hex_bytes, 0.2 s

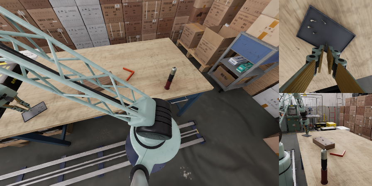R -840 628 298, -21 97 8, -34 0 -94, 11. Base. Camera 668, 0 82 57, 100 0 0

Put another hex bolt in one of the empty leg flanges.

81A7FC846800800800EFA800800800
